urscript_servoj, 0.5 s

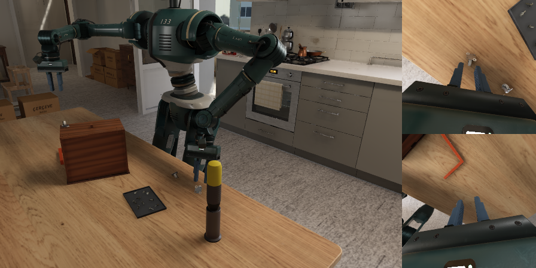R joints 90 52 -93 97 -91 87 -4, 483 -264 267, 1 -1 -100, 76 -65 1, 26. L joints 49 87 -106 117 -153 42 -86, 275 441 39, 26 17 -95, 46 -89 -3, 26. Torso joints 477. Base. Camera 895 1104 577, -63 -68 -38, -73 68 1
servoj([1.5669, 0.9108, -1.6209, 1.6992, -1.5882, 1.5139, -0.0694]) # right
rq_move(194) # right
servoj([0.8571, 1.5134, -1.8466, 2.0350, -2.6780, 0.7399, -1.5069]) # left
rq_move(194) # left
set_torso([0.477])
set_base([0.000, 0.000, 0.0000])

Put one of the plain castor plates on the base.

servoj([0.8443, 1.4857, -1.8498, 1.9945, -2.6891, 0.7198, -1.4936]) # left
